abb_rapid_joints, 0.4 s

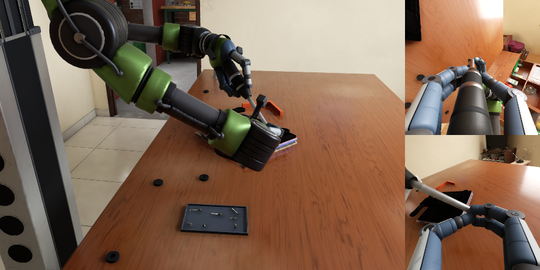R joints 0 11 49 79 -90 -12, 523 -2 159, 53 78 -34, 79 -60 -15, 0, tips 0 -3 128, 12 4 131, -12 4 130. L joints 1 -20 102 93 -49 83, 466 66 248, 48 -56 -68, 46 -50 74, 20, tips 0 20 144, 12 -16 146, -12 -17 145. Torso joints 812. Base. Camera 378 -781 511, -2 90 -42, 100 2 -2
T_ROB_R: MoveAbsJ [-0.2,10.6,48.5,79.3,-90.3,-11.7], vmax, fine, tool0;
T_ROB_R: g_MoveTo 0.0;
T_ROB_R: Set_thumb [0.0,-3.1,128.2];
T_ROB_R: Set_index [11.5,4.1,130.7];
T_ROB_R: Set_middle [-11.5,4.2,130.4];
T_ROB_L: MoveAbsJ [1.2,-19.7,102.4,93.1,-49.2,83.3], vmax, fine, tool0;
T_ROB_L: g_MoveTo 19.6;
T_ROB_L: Set_thumb [0.0,20.2,144.1];
T_ROB_L: Set_index [11.5,-15.9,145.7];
T_ROB_L: Set_middle [-11.5,-17.1,145.5];
Set_torso [811.7];
Set_base [0.0,0.0,0.0];

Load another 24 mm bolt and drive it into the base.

T_ROB_R: MoveAbsJ [-0.3,10.5,48.8,79.3,-90.2,-11.6], vmax, fine, tool0;
T_ROB_R: g_MoveTo 0.1;
T_ROB_R: Set_thumb [0.0,-2.2,127.9];
T_ROB_R: Set_index [11.5,2.2,129.4];
T_ROB_R: Set_middle [-11.5,1.7,129.1];
T_ROB_L: MoveAbsJ [1.4,-19.3,102.1,92.6,-50.9,82.3], vmax, fine, tool0;
T_ROB_L: g_MoveTo 5.0;
T_ROB_L: Set_thumb [0.0,-10.6,128.2];
T_ROB_L: Set_index [11.5,4.9,136.7];
T_ROB_L: Set_middle [-11.5,8.0,133.5];
Set_base [0.0,-0.1,0.0];
